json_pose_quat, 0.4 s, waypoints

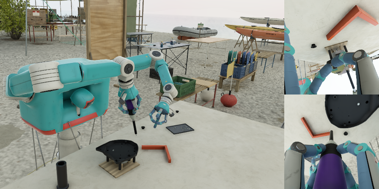R 420 33 271, -2 31 -95, -94 31 12, 28, tips 0 -22 120, 21 0 119, 0 19 120, -21 0 120. L 392 274 112, 6 -72 -69, 90 34 -28, 4, tips 0 9 111, 92 0 112, 0 -8 111, -95 0 110. Base. Camera 1049 -732 675, -57 76 -32, 79 61 5
{"right": {"position": [0.420, 0.033, 0.271], "rotation": [0.081, -0.570, 0.807, 0.134], "gripper": 0.028, "thumb": [0.000, -0.022, 0.120], "index": [0.021, 0.000, 0.119], "middle": [0.000, 0.019, 0.120], "ring": [-0.021, 0.000, 0.120]}, "left": {"position": [0.392, 0.274, 0.112], "rotation": [0.232, 0.475, 0.787, -0.320], "gripper": 0.004, "thumb": [0.000, 0.009, 0.111], "index": [0.092, 0.000, 0.112], "middle": [0.000, -0.008, 0.111], "ring": [-0.095, 0.000, 0.110]}, "base": [0.000, 0.000, 0.000]}

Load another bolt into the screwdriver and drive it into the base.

{"right": {"position": [0.420, -0.024, 0.256], "rotation": [0.007, -0.450, 0.893, 0.006], "gripper": 0.014, "thumb": [0.000, 0.002, 0.106], "index": [-0.014, 0.001, 0.092], "middle": [-0.002, -0.014, 0.094], "ring": [0.014, 0.001, 0.094]}, "left": {"position": [0.393, 0.338, 0.092], "rotation": [0.080, 0.209, 0.936, -0.272], "gripper": 0.010, "thumb": [0.000, 0.012, 0.111], "index": [0.093, 0.000, 0.111], "middle": [0.000, -0.012, 0.111], "ring": [-0.096, 0.000, 0.109]}}
